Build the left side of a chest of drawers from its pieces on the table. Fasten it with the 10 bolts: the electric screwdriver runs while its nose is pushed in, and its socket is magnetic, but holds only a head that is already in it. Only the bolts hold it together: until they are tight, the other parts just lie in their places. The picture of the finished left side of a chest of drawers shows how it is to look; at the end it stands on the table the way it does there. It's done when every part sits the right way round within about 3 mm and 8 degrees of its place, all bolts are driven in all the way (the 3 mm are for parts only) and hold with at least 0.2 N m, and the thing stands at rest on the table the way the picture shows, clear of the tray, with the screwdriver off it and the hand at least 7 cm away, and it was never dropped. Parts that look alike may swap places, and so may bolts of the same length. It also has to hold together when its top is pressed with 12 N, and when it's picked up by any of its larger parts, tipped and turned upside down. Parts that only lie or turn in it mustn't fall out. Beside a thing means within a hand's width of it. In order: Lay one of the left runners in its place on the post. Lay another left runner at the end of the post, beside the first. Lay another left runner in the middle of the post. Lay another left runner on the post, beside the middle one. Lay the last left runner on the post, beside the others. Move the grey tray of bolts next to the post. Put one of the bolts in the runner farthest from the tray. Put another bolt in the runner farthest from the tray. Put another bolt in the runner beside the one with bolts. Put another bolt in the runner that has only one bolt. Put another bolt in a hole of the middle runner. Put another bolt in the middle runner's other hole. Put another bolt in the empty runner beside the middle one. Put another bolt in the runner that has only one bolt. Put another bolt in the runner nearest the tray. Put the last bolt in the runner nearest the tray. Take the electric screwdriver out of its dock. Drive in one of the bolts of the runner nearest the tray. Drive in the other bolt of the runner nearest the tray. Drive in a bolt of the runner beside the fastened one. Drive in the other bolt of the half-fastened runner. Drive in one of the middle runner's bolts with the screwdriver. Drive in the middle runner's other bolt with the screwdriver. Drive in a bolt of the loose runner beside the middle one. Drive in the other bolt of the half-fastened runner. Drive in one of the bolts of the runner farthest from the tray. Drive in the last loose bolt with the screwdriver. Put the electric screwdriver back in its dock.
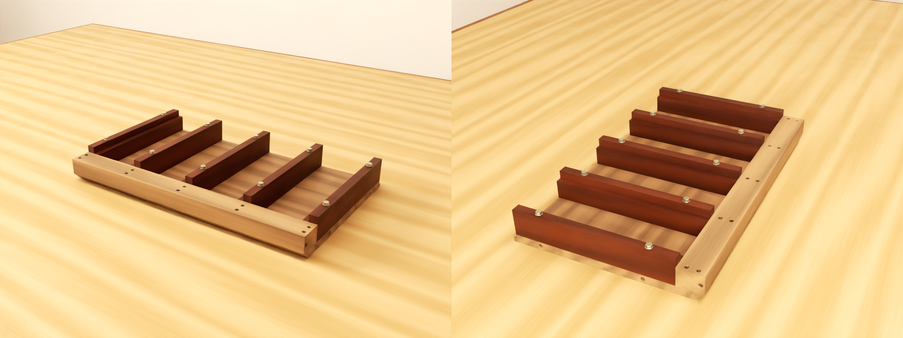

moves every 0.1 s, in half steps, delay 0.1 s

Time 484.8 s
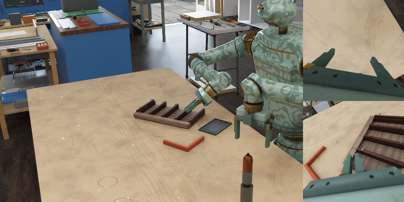C523 R533696680424565499501503600010e547658743 L582683573502600499577498436110e649634545

R566506442499552484500e478376329
R566508447501556487500e504366332
R566512450503556489500
R563522450501552490500
R554538457501538493500
